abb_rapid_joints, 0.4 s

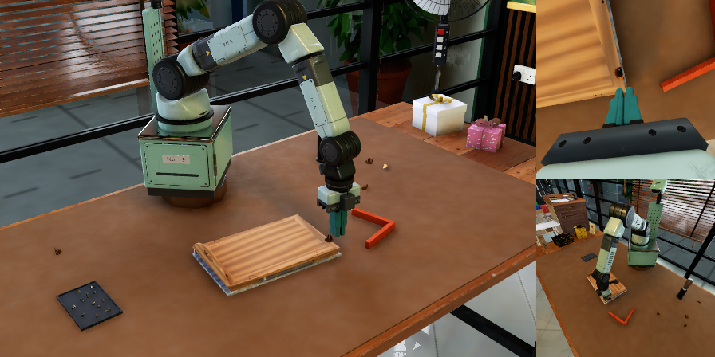R joints 25 55 -6 97 10 28 14, 443 -275 68, 0 0 -100, 79 62 0, 5. Camera 485 -1601 875, -14 88 -45, 99 15 -2
MoveAbsJ [24.8,55.1,-5.9,97.0,10.4,28.4,14.5], vmax, fine, tool0;
g_MoveTo 4.9;

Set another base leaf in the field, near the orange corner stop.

MoveAbsJ [23.4,52.7,-6.3,98.2,10.3,29.6,15.3], vmax, fine, tool0;
g_MoveTo 7.4;
